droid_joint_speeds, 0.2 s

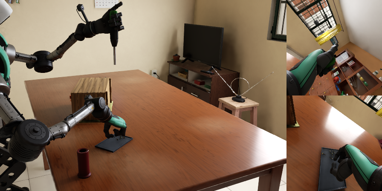R joints 36 46 -46 108 36 -59 42, 518 -135 23, -3 17 -98, 98 17 0, 0, tips 17 36 106, 18 58 108, 7 44 74, -10 41 66, -21 39 60. L joints 72 28 -48 105 26 -22 131, 573 -70 530, 10 -97 23, -98 -13 -15, 0, tips 67 -94 79, 21 -37 82, 6 -28 71, -11 -29 70, -29 -44 76. Torso joints 233. Base. Camera 156 -1243 582, 39 87 -30, 91 -41 0

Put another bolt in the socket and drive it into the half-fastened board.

[0.07, -0.05, -0.01, -0.03, 0.05, -0.05, -0.06, 1.00, 0.000, 0.000, 0.000, 0.000, 0.000, 0.000, 0.000, 0.000, 0.000, 0.000, 0.000, 0.000, 0.000, 0.000, 0.000, 0.00, 0.01, -0.01, -0.01, 0.02, 0.04, 0.00, 1.00, 0.000, 0.000, 0.000, 0.000, 0.000, 0.000, 0.000, 0.000, 0.000, 0.000, 0.000, 0.000, 0.000, 0.000, 0.000, 0.000, 0.000, 0.000, 0.00]
